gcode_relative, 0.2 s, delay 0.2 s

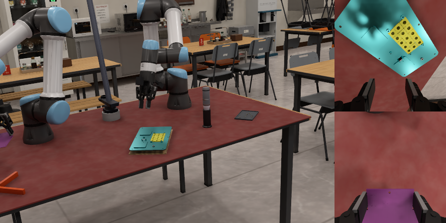R 310 -599 913, -12 34 -93, 65 74 19, 65. L 416 16 937, 21 -31 -93, 97 20 15, 47. Camera 1955 -728 1427, -83 47 -30, 50 86 -6

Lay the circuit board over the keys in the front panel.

T1 G91 G1 X10.6 Y45.0 Z1.6 A8.5 B1.1 C3.8 S54.9
T2 G91 G1 X-15.3 Y-10.1 Z14.5 A-0.9 B-9.8 C-11.2 S34.4
